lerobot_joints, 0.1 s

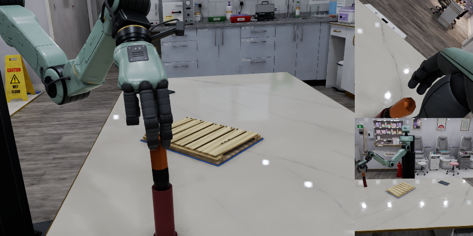R joints 31 52 79 -21 -97 28, 691 -433 222, 4 -2 -100, 38 -92 4, 56, tips 19 19 149, 31 94 150, 8 94 150, -13 49 80. Torso joints 517. Base. Camera 870 -999 445, -23 92 -32, 97 22 -5
{"j1.pos": 30.8, "j2.pos": 52.0, "j3.pos": 79.2, "j4.pos": -21.4, "j5.pos": -97.0, "j6.pos": 28.2, "grip.pos": 49, "thumb_x.pos": 19.5, "thumb_y.pos": 18.5, "thumb_z.pos": 148.8, "index_x.pos": 30.5, "index_y.pos": 93.7, "index_z.pos": 149.9, "middle_x.pos": 8.2, "middle_y.pos": 93.7, "middle_z.pos": 149.5, "ring_x.pos": -13.3, "ring_y.pos": 48.7, "ring_z.pos": 80.0, "t1.pos": 516.6, "forward.pos": 0.0, "left.pos": 0.0, "turn_left.pos": 0.0}

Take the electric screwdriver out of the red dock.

{"j1.pos": 30.7, "j2.pos": 50.5, "j3.pos": 78.7, "j4.pos": -21.7, "j5.pos": -95.4, "j6.pos": 29.4, "grip.pos": 48, "thumb_x.pos": 19.9, "thumb_y.pos": 18.5, "thumb_z.pos": 148.7, "index_x.pos": 30.7, "index_y.pos": 93.2, "index_z.pos": 150.1, "middle_x.pos": 8.1, "middle_y.pos": 93.9, "middle_z.pos": 149.6, "ring_x.pos": -13.2, "ring_y.pos": 48.7, "ring_z.pos": 80.1, "t1.pos": 516.6, "forward.pos": 0.0, "left.pos": 0.0, "turn_left.pos": 0.0}
